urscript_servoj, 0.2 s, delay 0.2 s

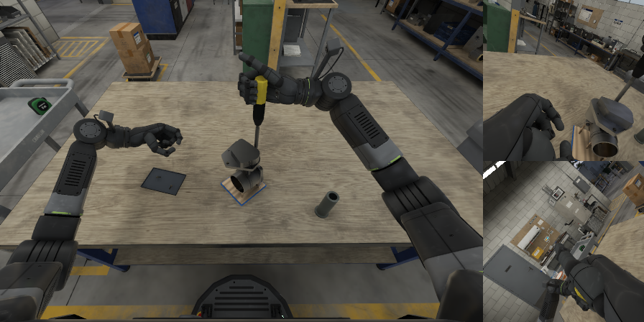R joints 54 28 -39 87 126 -56 29, 475 5 1167, -57 82 1, 82 57 1, 0, tips 66 95 80, 22 48 75, 5 45 76, -11 44 75, -29 47 75. L joints 29 34 -7 86 91 -77 8, 492 198 962, -29 -78 -55, -94 35 0, 7, tips 17 -31 107, 18 -63 108, 7 -44 74, -10 -40 66, -22 -39 59. Torso joints 325. Base. Head 0 50. Camera 79 1 1411, 63 0 -78, 0 -100 0
servoj([0.9416, 0.4887, -0.6826, 1.5134, 2.1943, -0.9695, 0.5024]) # right
rq_move(255) # right
set_thumb([0.066, 0.095, 0.080]) # right
set_index([0.022, 0.048, 0.075]) # right
set_middle([0.005, 0.045, 0.076]) # right
set_ring([-0.011, 0.044, 0.075]) # right
set_little([-0.029, 0.047, 0.075]) # right
servoj([0.5003, 0.5852, -0.1309, 1.4934, 1.5928, -1.3459, 0.1343]) # left
rq_move(236) # left
set_thumb([0.017, -0.031, 0.107]) # left
set_index([0.018, -0.063, 0.108]) # left
set_middle([0.007, -0.044, 0.074]) # left
set_ring([-0.010, -0.040, 0.066]) # left
set_little([-0.022, -0.039, 0.059]) # left
set_torso([0.325])
set_base([0.000, 0.000, 0.0000])
set_head([-0.0001, 0.8712])

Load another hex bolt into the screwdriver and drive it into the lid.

servoj([0.9398, 0.4854, -0.6855, 1.5089, 2.1892, -0.9707, 0.4950]) # right
set_thumb([0.065, 0.096, 0.079]) # right
set_index([0.022, 0.048, 0.072]) # right
set_middle([0.005, 0.045, 0.072]) # right
set_ring([-0.012, 0.045, 0.072]) # right
set_little([-0.029, 0.047, 0.074]) # right
set_thumb([0.017, -0.032, 0.106]) # left
set_ring([-0.010, -0.041, 0.065]) # left
set_little([-0.022, -0.040, 0.059]) # left
set_base([0.000, 0.000, 0.0002])
